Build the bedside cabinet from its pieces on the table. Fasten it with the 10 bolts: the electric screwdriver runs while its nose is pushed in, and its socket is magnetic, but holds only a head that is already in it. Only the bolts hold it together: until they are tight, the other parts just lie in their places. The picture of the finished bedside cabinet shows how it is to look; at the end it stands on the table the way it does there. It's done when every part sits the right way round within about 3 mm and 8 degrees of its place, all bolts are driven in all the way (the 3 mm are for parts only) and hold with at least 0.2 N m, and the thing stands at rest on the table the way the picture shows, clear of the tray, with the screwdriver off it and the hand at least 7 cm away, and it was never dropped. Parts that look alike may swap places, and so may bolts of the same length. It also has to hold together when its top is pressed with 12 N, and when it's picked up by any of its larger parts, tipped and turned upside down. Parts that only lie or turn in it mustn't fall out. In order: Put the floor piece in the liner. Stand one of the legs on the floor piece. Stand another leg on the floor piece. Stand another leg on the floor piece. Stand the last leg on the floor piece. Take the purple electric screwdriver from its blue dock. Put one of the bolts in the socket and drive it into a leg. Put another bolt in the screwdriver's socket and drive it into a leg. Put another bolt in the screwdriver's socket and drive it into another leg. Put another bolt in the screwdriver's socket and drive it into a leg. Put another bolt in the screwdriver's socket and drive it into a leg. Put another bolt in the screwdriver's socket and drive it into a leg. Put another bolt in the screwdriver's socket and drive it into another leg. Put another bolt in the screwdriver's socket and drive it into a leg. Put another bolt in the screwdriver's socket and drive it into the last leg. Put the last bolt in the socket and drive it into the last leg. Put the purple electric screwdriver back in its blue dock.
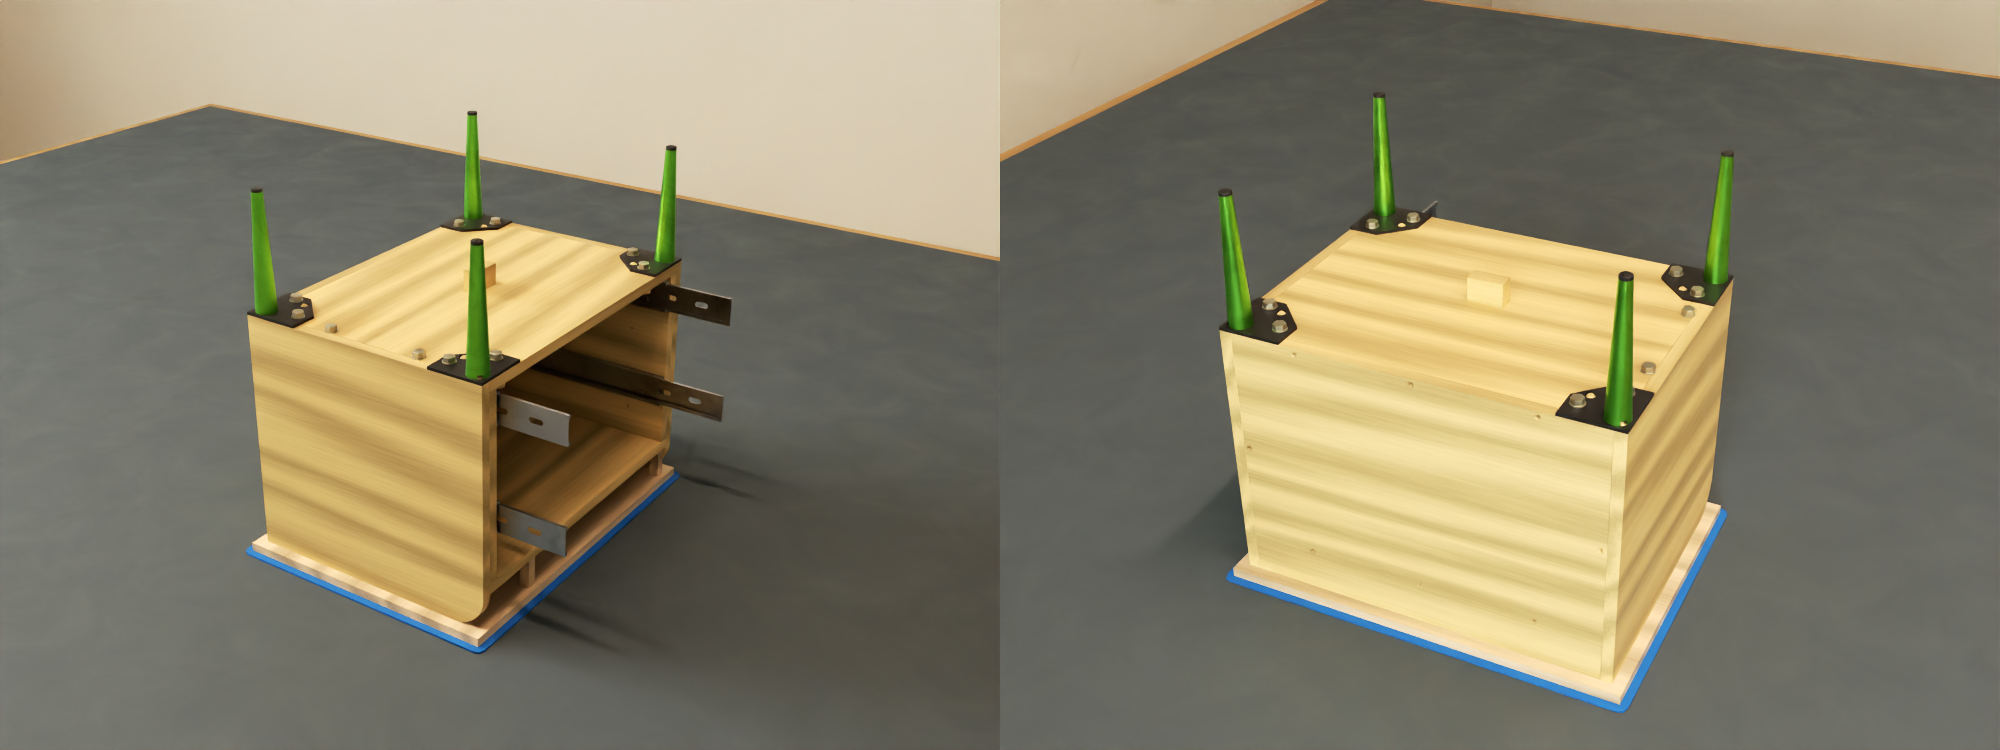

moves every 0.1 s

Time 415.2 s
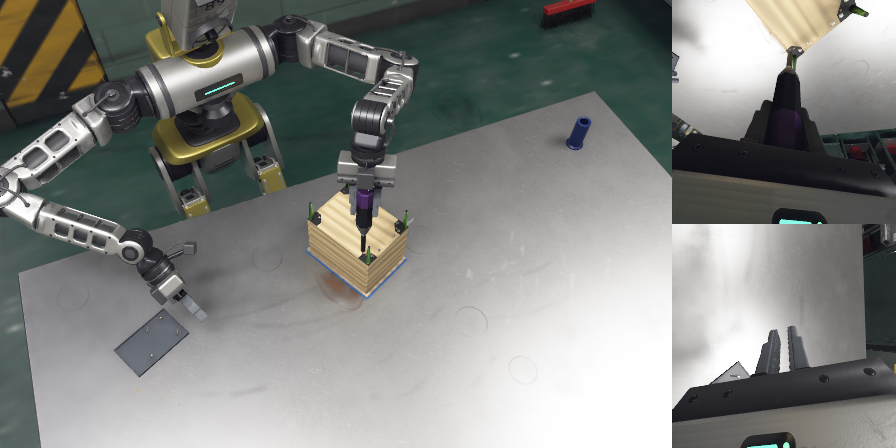C556 R425816404556572459538433436012e328755446 L514762437497595469599500487033e534741516

R476510488499498518500
R477510489500498517500
R476509489502497516500
R476509490503495516500
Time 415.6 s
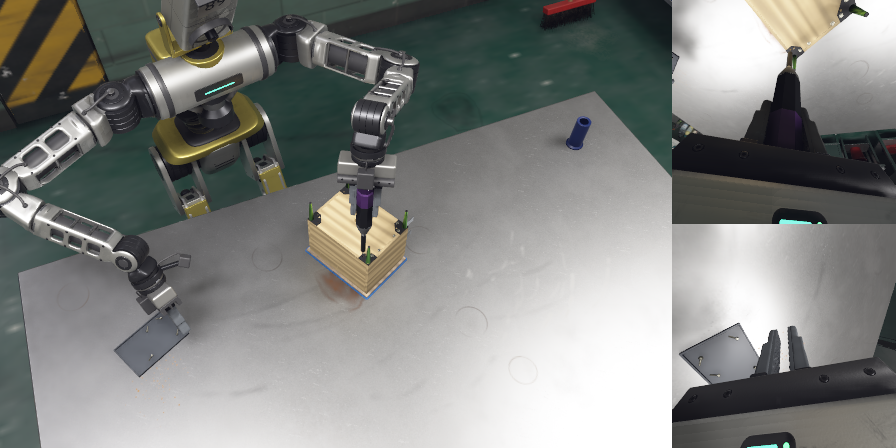C556 R414820399537585462557447437012e329754445 L514762437497595469599500487033e534741516

R477508490504494516500e506494494
R479508491505494516500
R480508491507493514500
R479508492508492513500
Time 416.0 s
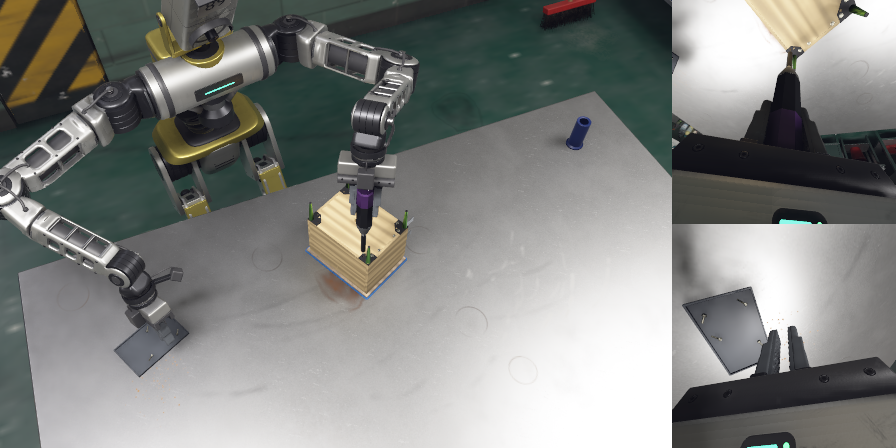C556 R406824396522593472572465440012e332752443 L514762437497595469599500487033e534741516

R480507493508491512500
R481507494509490511500
R482507494510490510500
R482507494511490510500
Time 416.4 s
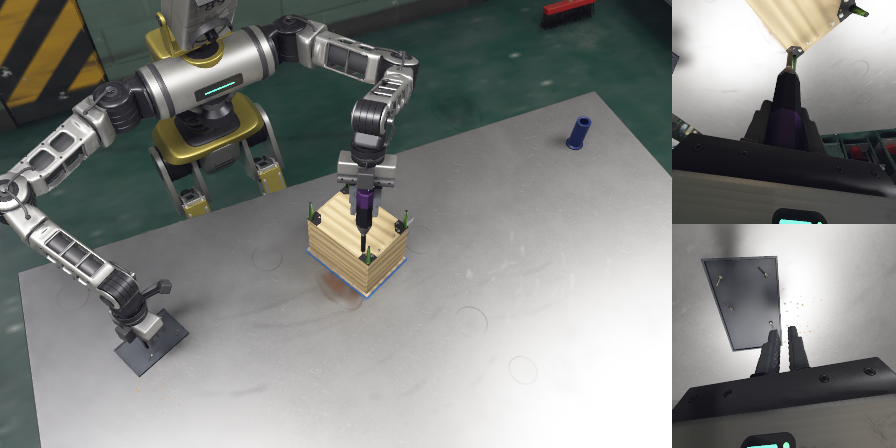C556 R396827393507599490585489449012e336752440 L514762437497595469599500487033e534741516

R485511495509491508500
R489516496507493506500
R493514498504496504500
R497508500
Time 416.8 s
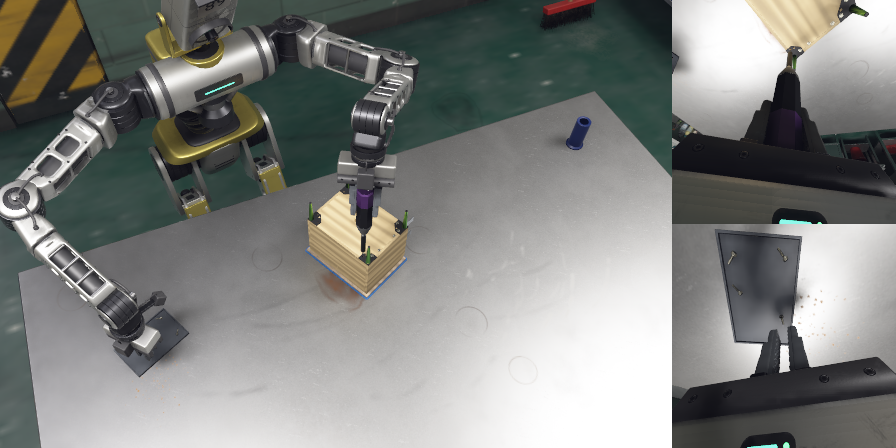C556 R392833391500600500590501457012e341754436 L514762437497595469599500487033e534741516

R499503500
hold
hold
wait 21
R500502501
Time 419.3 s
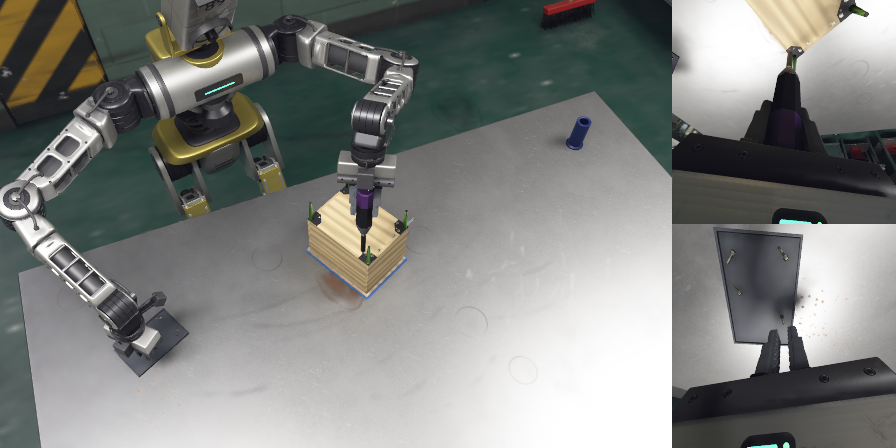C556 R392833391500600500590500456012e341754436 L514762437497595469599500487033e534741516

R501508502 L500502500
R501513503 L500506500
R501513503 L500506500
R501511502 L500502500
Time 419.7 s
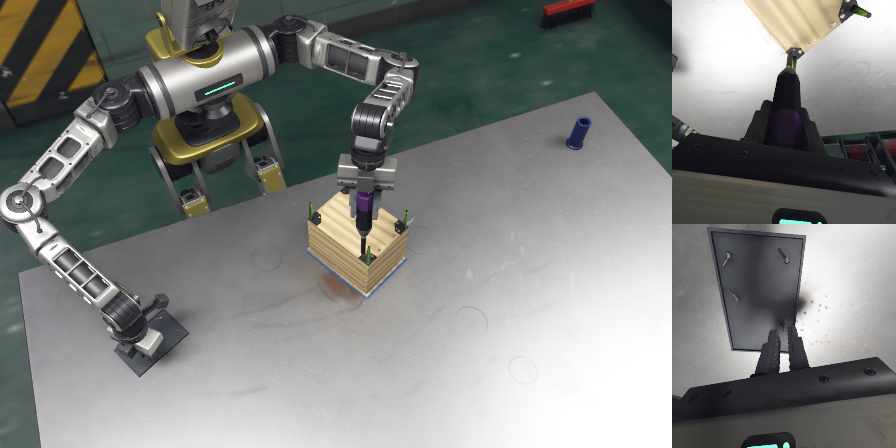C556 R392837392499600500590500456012e342755436 L514764437496595470599500487033e535742517

R500509501 L499500500
R500507500 L500501500
R500504500 L500503501
R500502500500500500495 L500504501
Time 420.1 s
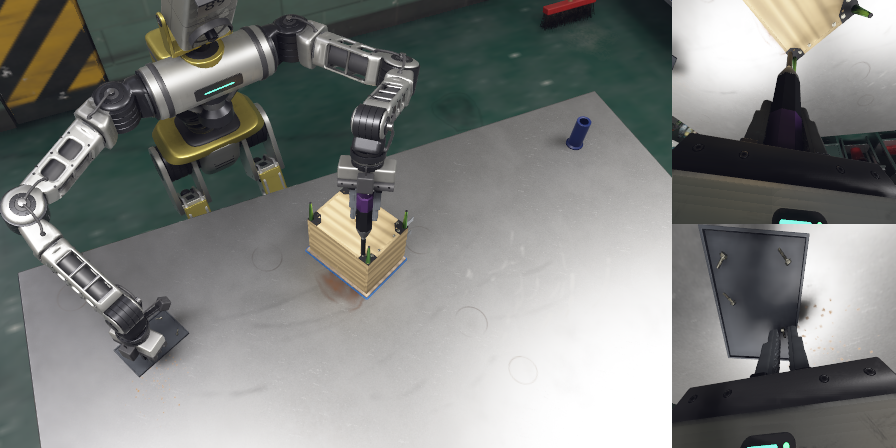C556 R392841392500600500590500456012e343757436 L514765437497595470599500487033e535743517

L500504500
R499500501 L499503500
R497501503 L499501500
R495502505
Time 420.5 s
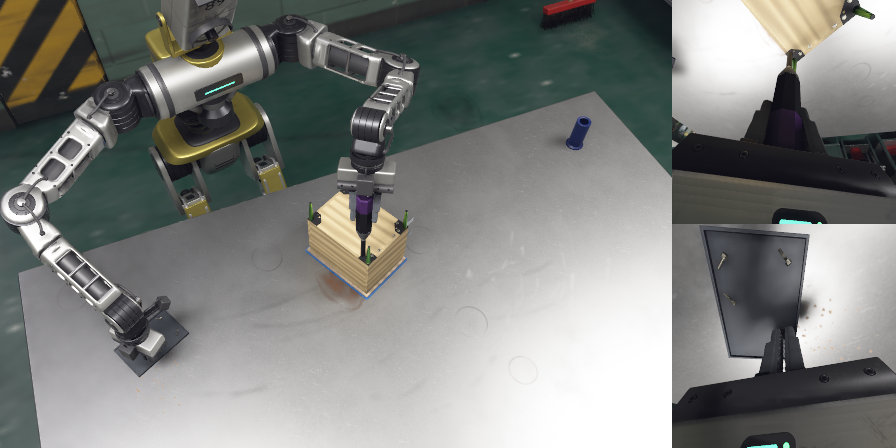C556 R392841393500600500590500456005e342756436 L514767437497595469599499487033e535743517

R495502504
R497503502501500501507
hold
hold
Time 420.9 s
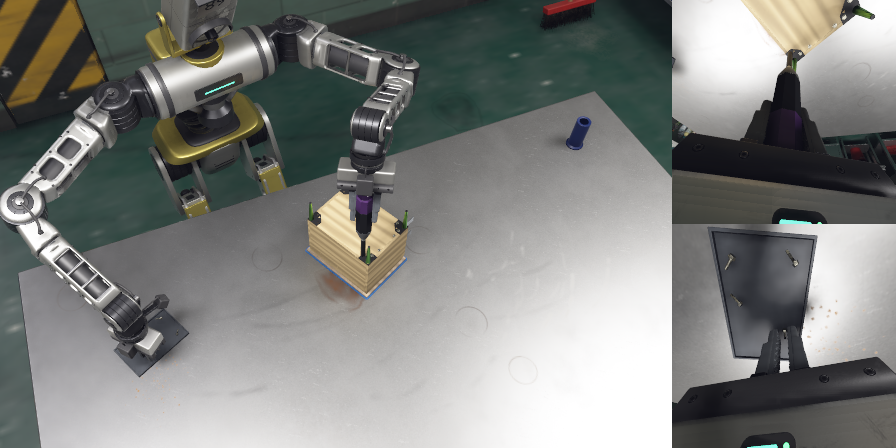C556 R391841394499600500590501456011e342757436 L514767437497595469599499487033e535743517

hold
R500499499
R499500497
R498501496
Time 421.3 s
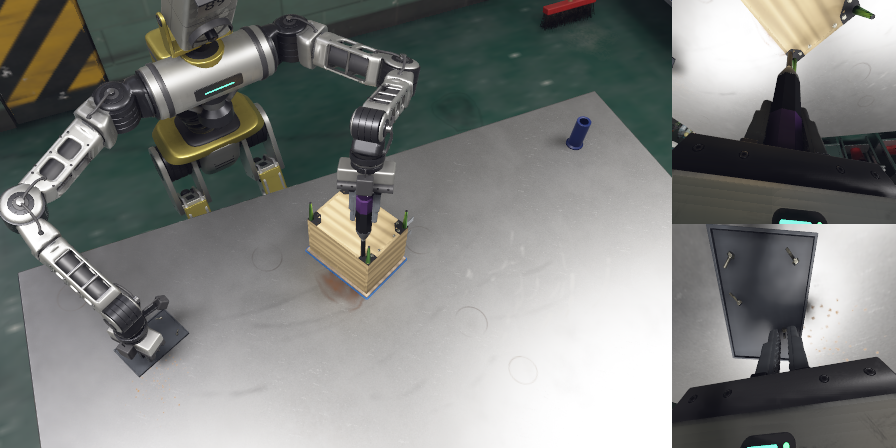C556 R390841393499600500590501456011e342757436 L514767437497595469599499487033e535743517

R498502497
R499503498
hold
hold
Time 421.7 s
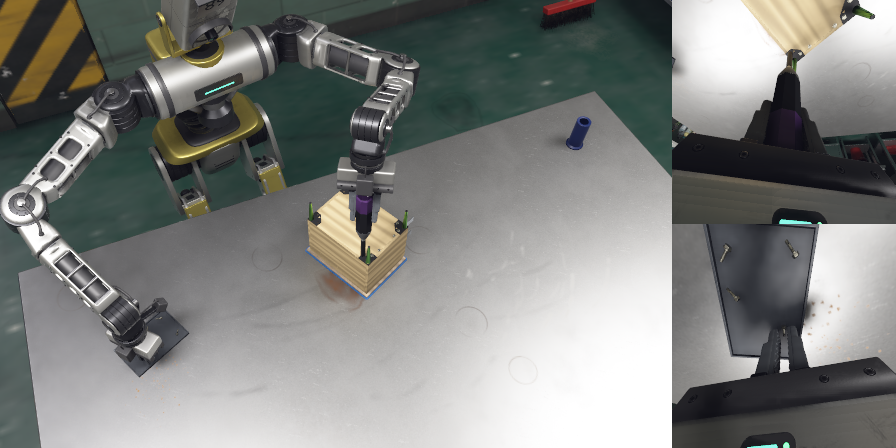C556 R390842392499600500590501456011e342757436 L514767437497595469599499487033e535743517

hold
R500501500500500500489
hold
hold
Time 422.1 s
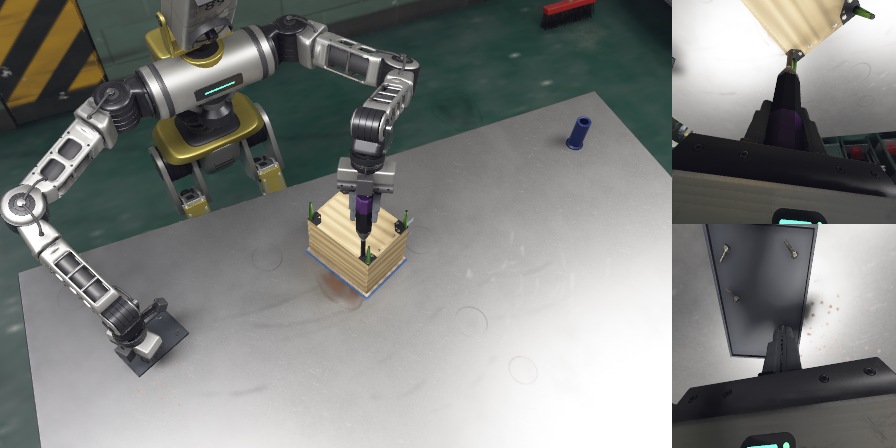C556 R390842392499600500590501456001e342757436 L514767437497595469599499487033e535743517

hold
hold
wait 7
L500501500
L500502500
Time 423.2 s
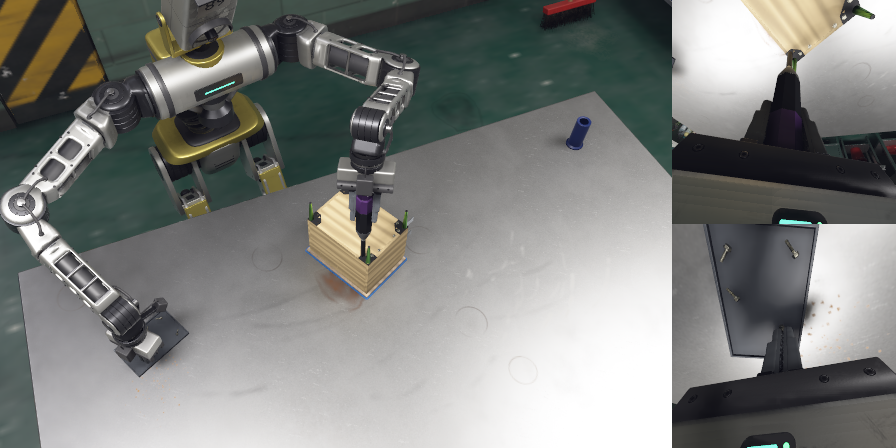C556 R390842393499600500590501456002e342757436 L514767437497595469599499487033e535743517

L500503500
L500503500
L500503500
hold
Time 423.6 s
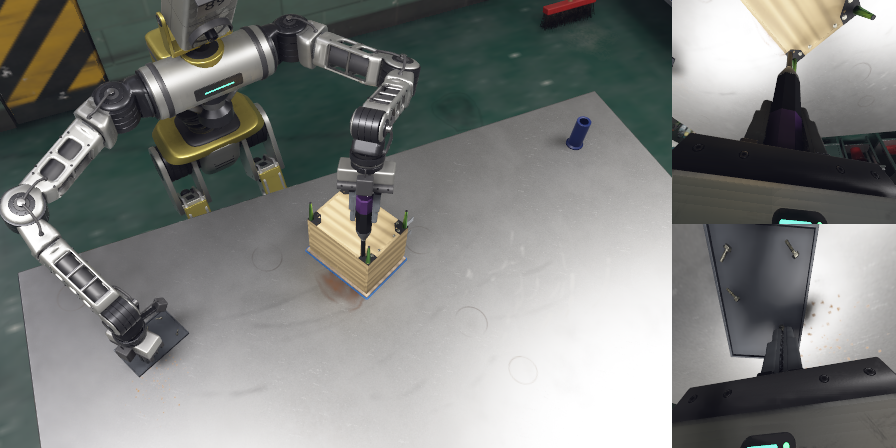C556 R390842393499600500590501456002e342757436 L514767437497595469599499487033e535744517

L500503499501500500500
hold
hold
Le500506499
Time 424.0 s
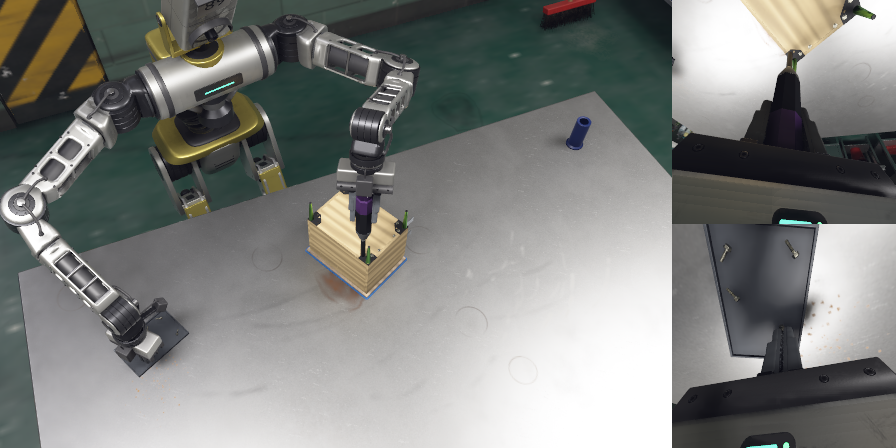C556 R390842393499600500590501456002e342757436 L514767437497595469599499487033e535744517

R500498500
R501490500 L500504500
R505484503502501498500
R510482506504502496500
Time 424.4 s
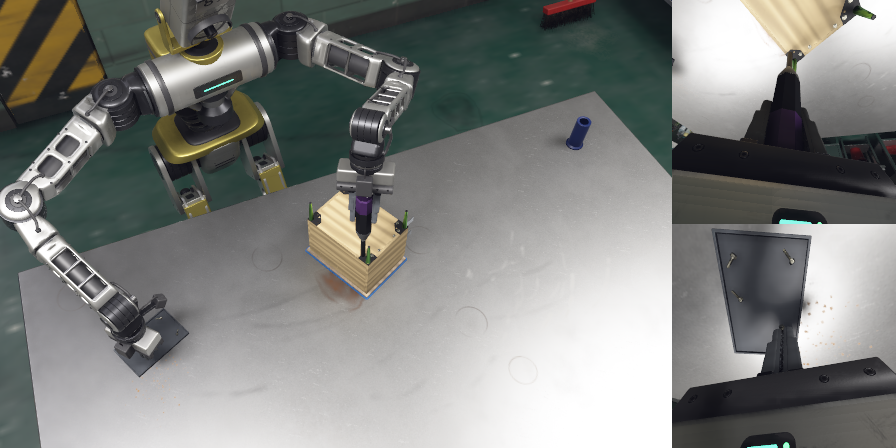C556 R391837393501600502589500455002e342754436 L514767437497595469599499487033e535745517

R514486509506503495500
R518489511508503493500 L501504500
R521490512510504491500
R522491513510504491500
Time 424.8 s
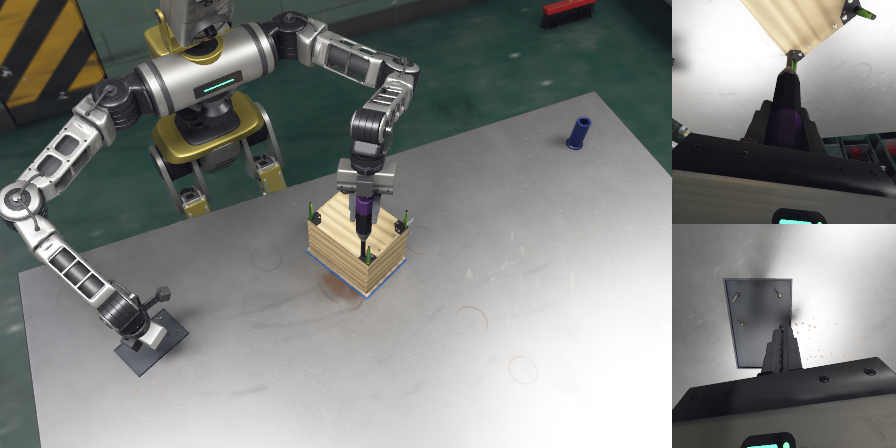C556 R400832398513598514587496450002e342754436 L514768437497595469599499487033e535745517

R522491513510504492500
R523491514510504492500 L500504500
R524491514509504491500
R525490514509504491500
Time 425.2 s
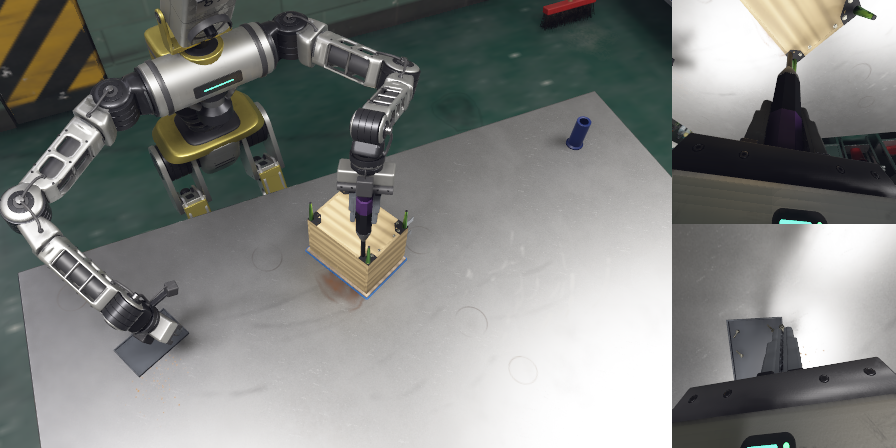C556 R410828405527592527583492444002e344755435 L514768437497595469599499487033e535745517

R525490514510504491500
R526489515510504491500 L500504500
R526489515510504491500 L500504500
R527489515510504491500e506501497
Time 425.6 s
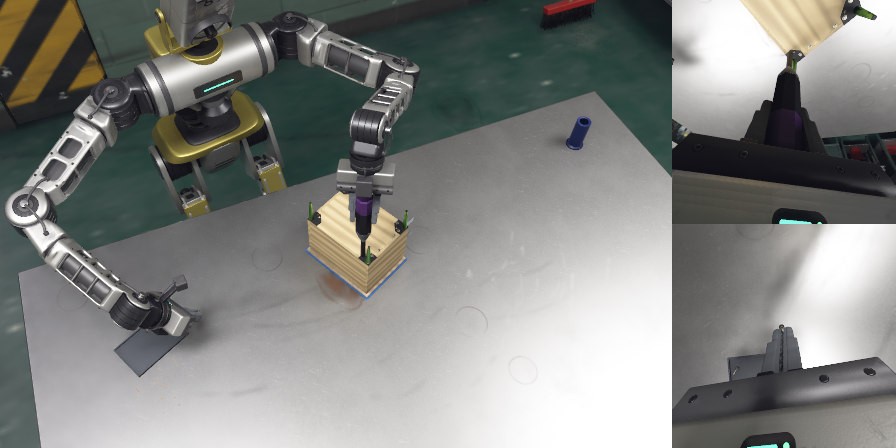C556 R422823411541583538578490438002e346757434 L514768437497595469599499487033e535745517

R527489515509504491500
R526489515509503491500 L501504500
R526489515510504492500
R526488515510504492500
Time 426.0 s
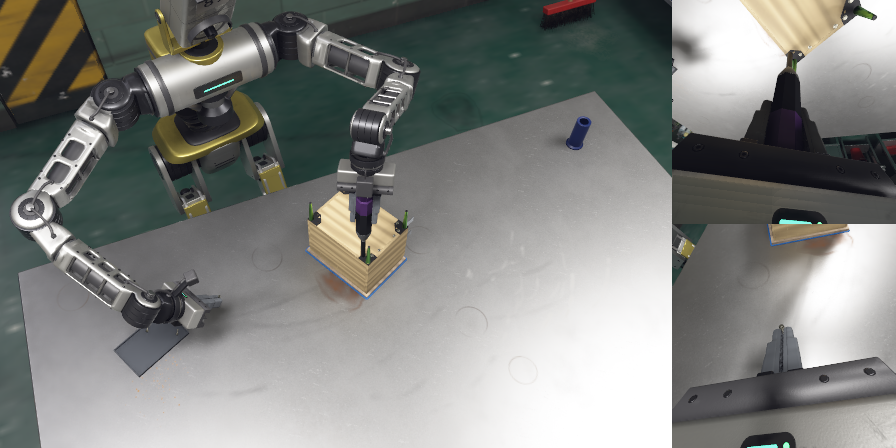C556 R434818418554570546572490432002e348759433 L514768437497595469599499487033e535745517

R526488515510504491500
R526488515510504491500 L500504500
R525488514509504491500
R524488514509504491500
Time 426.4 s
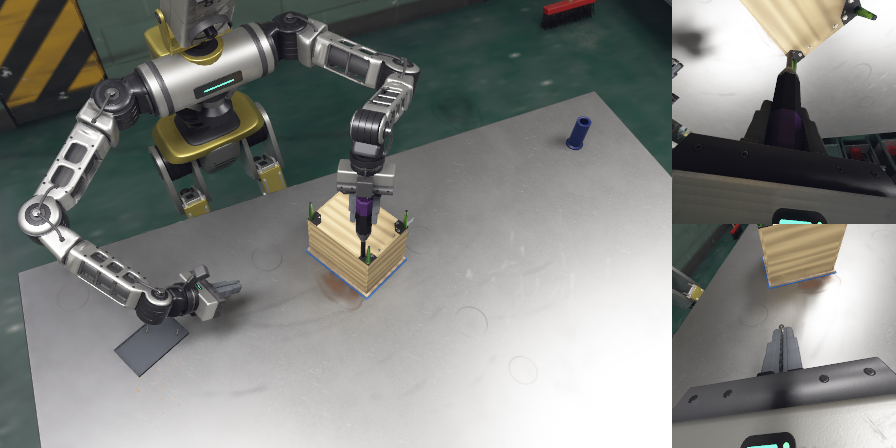C556 R445812425565555552567491426002e351762433 L514768437497595469599499487033e535745517

R524488513510504491500 L500505500
R524489513510504491500
R524489512510504491500
R524489512510504491500
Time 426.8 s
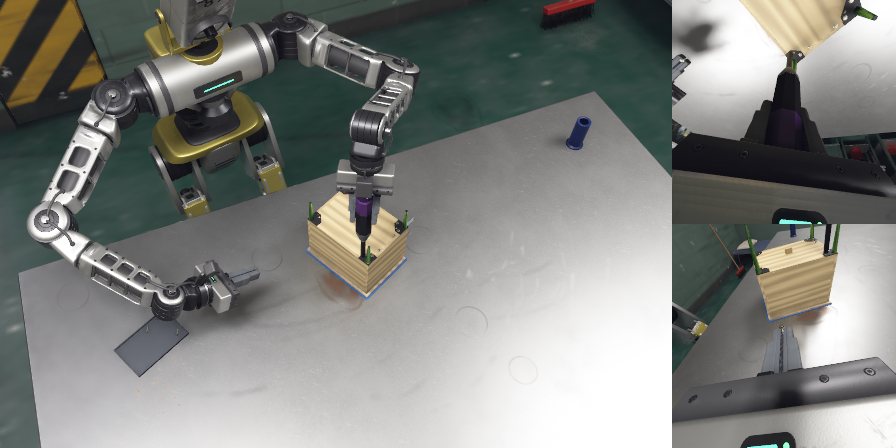C556 R456807430575537555561494421002e353767433 L514768437497595469599499487033e535746517

R522489512509504492500e507508500
R521489511509504492500
R521489510509504491500
R521491512509504492500
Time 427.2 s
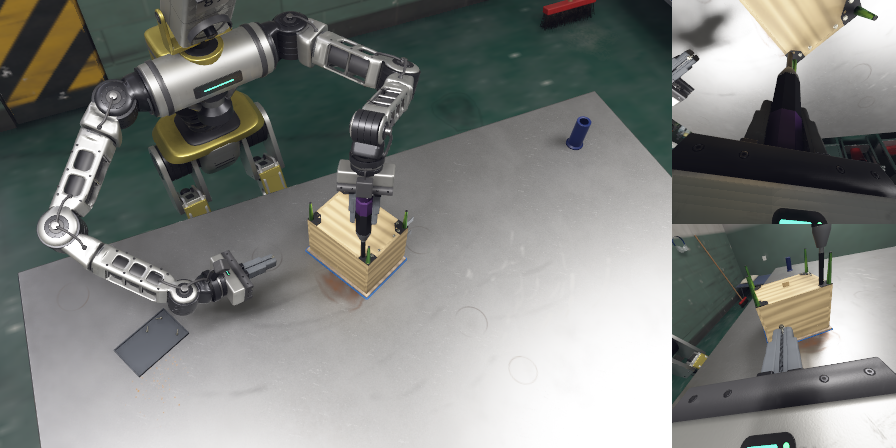C556 R466802436582519554555497417002e357772434 L514769437497595469599499487033e535746517

R521492512507503493500 L500505500
R521493512506502495500
R519495510504502497500
R516497509502501498500 L501504500
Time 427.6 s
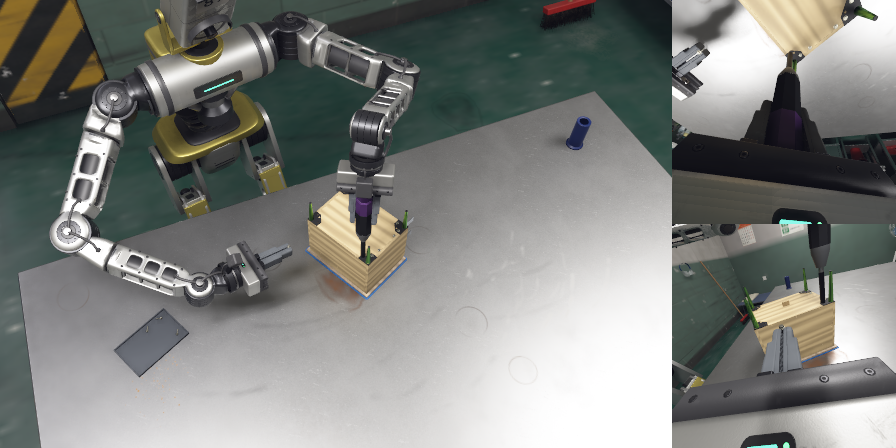C556 R474800441585509552553500415002e361777435 L514769437497595469599499487033e535746517

R512499507
R508500504
R504500502
hold
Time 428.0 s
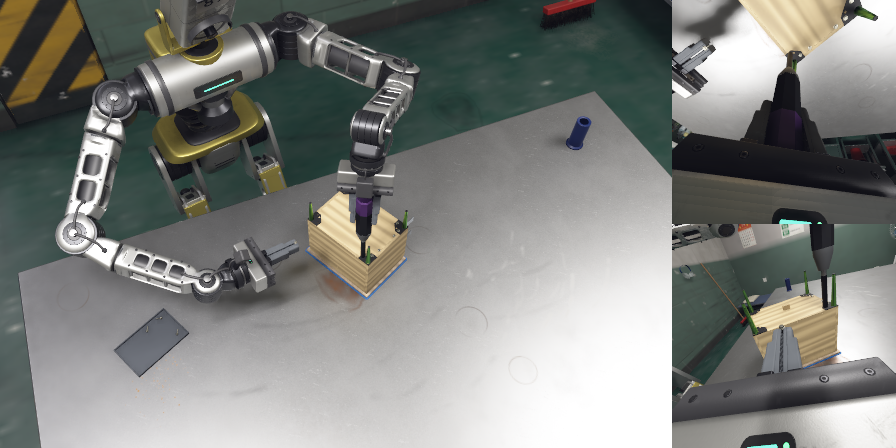C556 R477799442585509553553500415002e364778435 L514769437497595469599499487033e535746517

L500504500
L500505500
hold
hold
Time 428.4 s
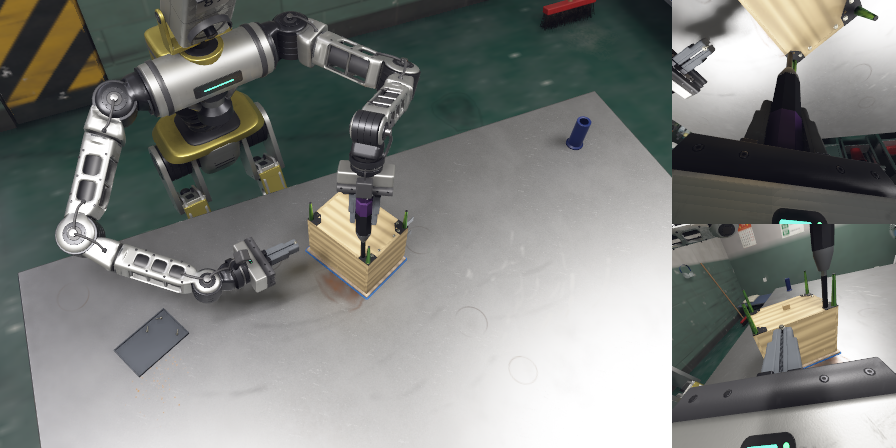C556 R477799442585509553553500415002e364778434 L514769437497595469599499487033e535746517

hold
hold
hold
hold
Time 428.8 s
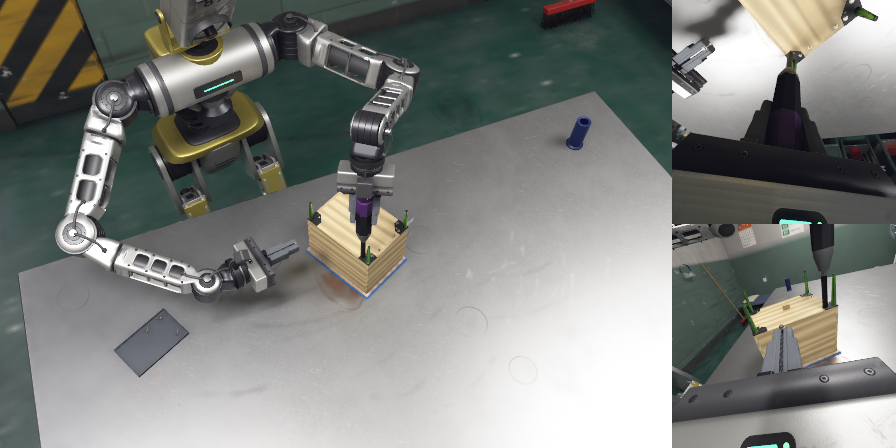C556 R477799442585509553553500415002e364778434 L514769437497595469599499488033e535746517

hold
hold
hold
hold
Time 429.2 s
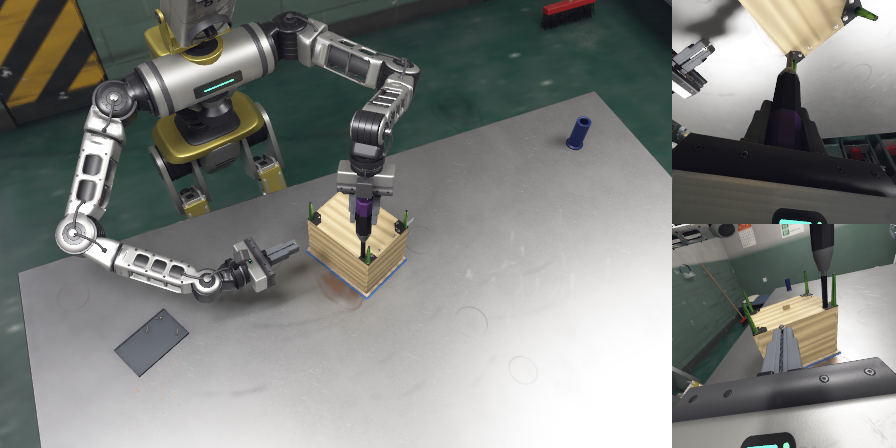C556 R477799442585509552553500415002e364778434 L514769437497595469599499488033e535746517

Le499509498
hold
hold
hold
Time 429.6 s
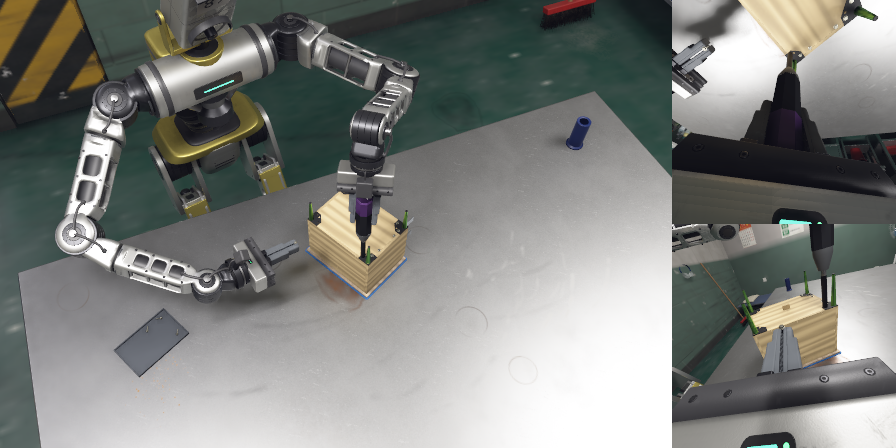C556 R477799442585509552553500415002e364778434 L514769437497595469599499487033e535748516

hold
hold
hold
hold
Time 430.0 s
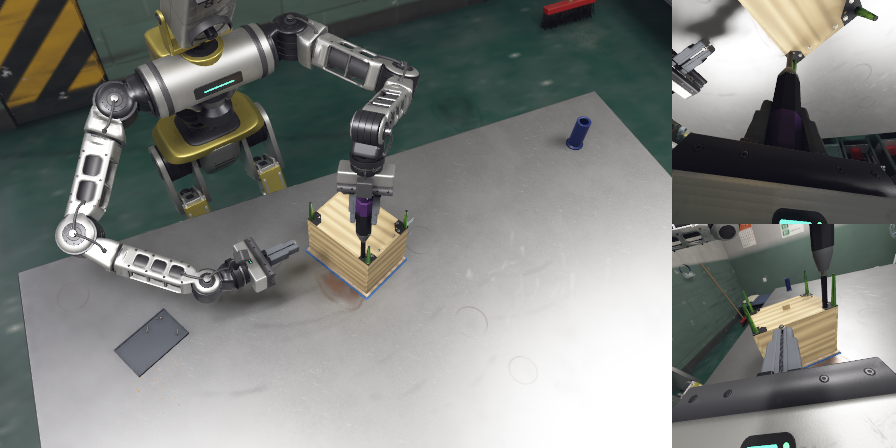C556 R477799442585509552553500415002e364778434 L514769437497595469599499487033e535748516

hold
hold
hold
hold
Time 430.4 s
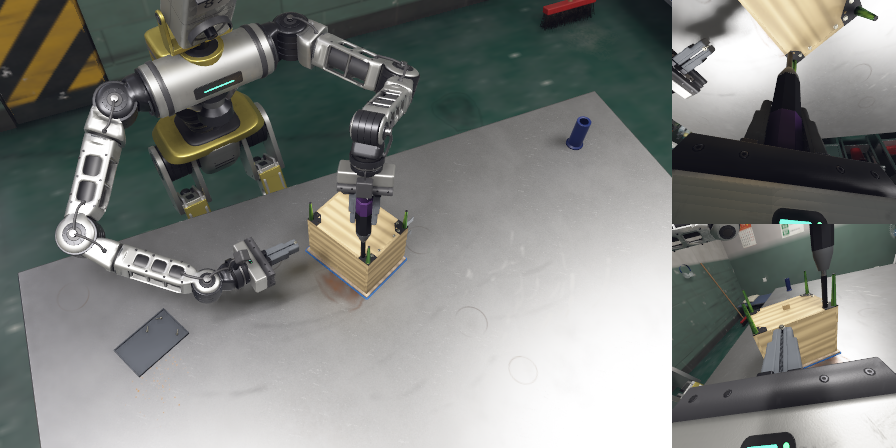C556 R477799442585509552553500415002e364778434 L514769437497595469599499487033e535748516

hold
hold
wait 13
L500501500
L500497500
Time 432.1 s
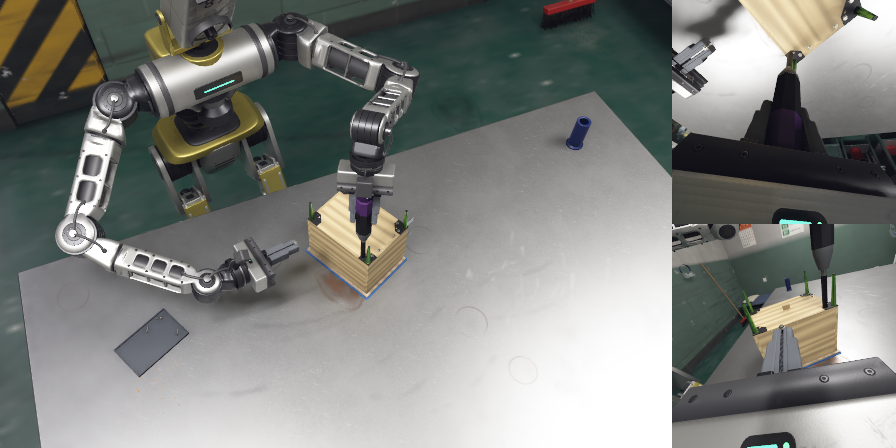C556 R477799442585509552553500415002e364778434 L514768437497595469599499487033e535747516

L500495500
L500492500
L500483500
L498474500
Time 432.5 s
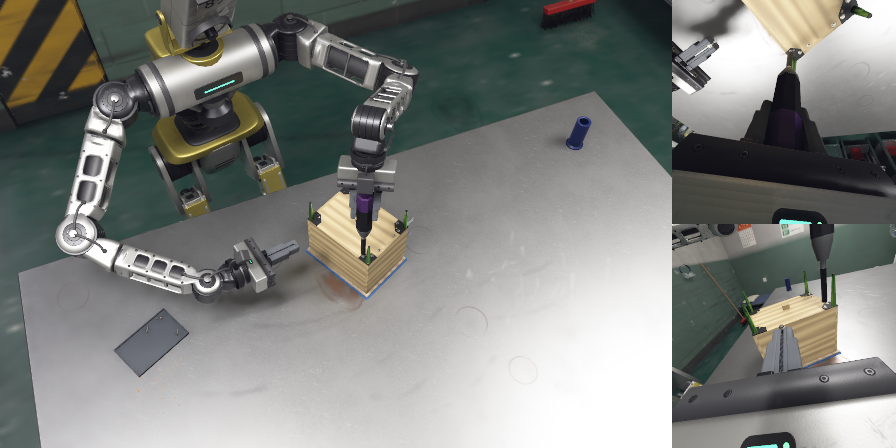C556 R477799442585509553553500415002e364778434 L514764437497595470599499487033e534745515

L486474500
L471478501
L458484501e490486489
L453489501e489482490
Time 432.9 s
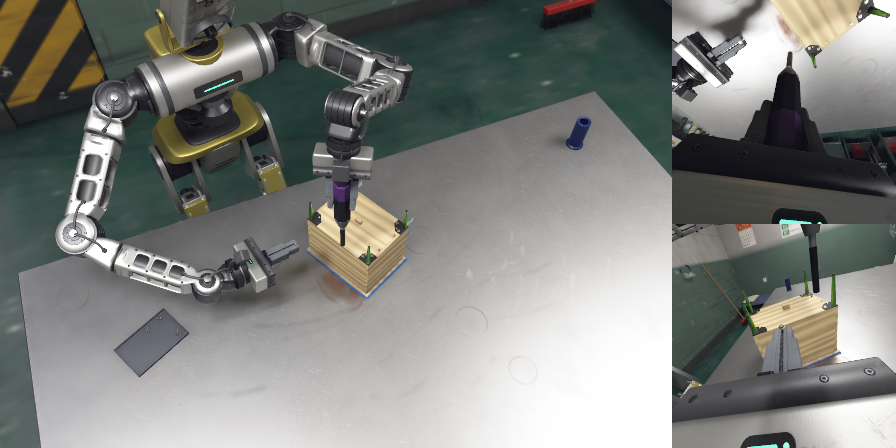C556 R477799442585509553553500415002e364778434 L500755437497595470599499488033e530739511

L452492501
L454492501
L460492501
R500500500 L468494501e488489491
